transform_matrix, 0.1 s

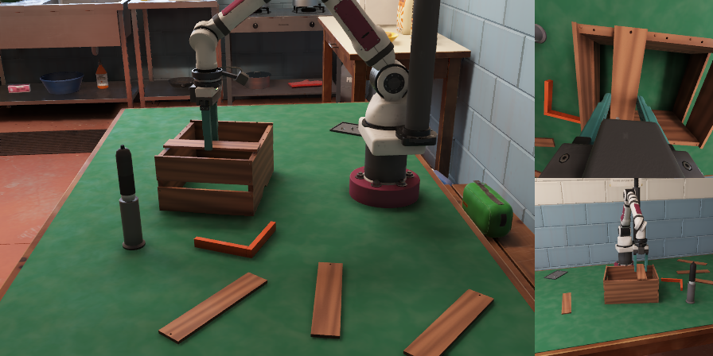R 420 -5 910, -1 0 -100, -21 -98 0, 46. Camera 329 1348 1376, -3 -92 -39, -100 4 -2
matrix: 0.978 -0.207 -0.006 0.420 -0.207 -0.978 -0.001 -0.005 -0.005 0.002 -1.000 0.910; gripper: 0.046

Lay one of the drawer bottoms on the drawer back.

matrix: 0.978 -0.207 -0.005 0.420 -0.207 -0.978 -0.001 -0.005 -0.004 0.002 -1.000 0.906; gripper: 0.038
